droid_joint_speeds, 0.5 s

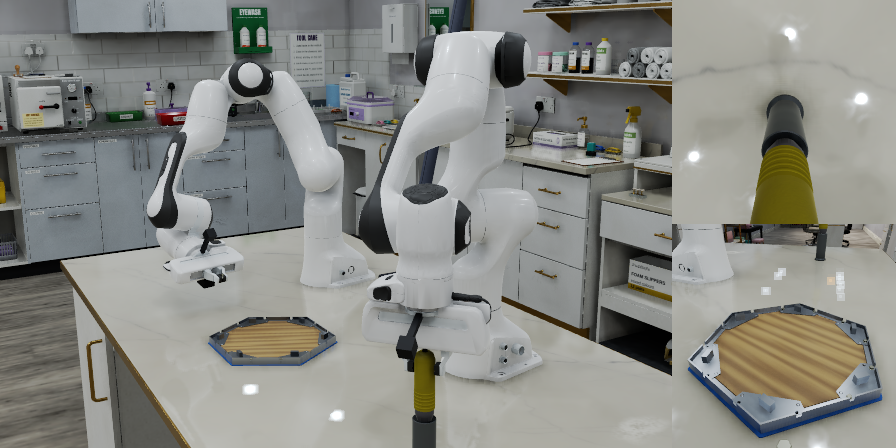R joints -36 28 30 141 62 69 19, 430 -213 106, -20 95 -25, 98 21 0, 2. L joints -72 -2 29 144 1 38 -4, 398 673 192, -1 0 -100, 64 -77 -1, 34. Camera 1062 1658 707, -45 -86 -23, -89 46 -2

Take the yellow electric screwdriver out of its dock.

[0.00, 0.00, 0.00, 0.00, 0.00, 0.00, 0.00, 1.00, 0.03, -0.18, -0.03, -0.05, 0.12, 0.21, -0.09, 0.66]
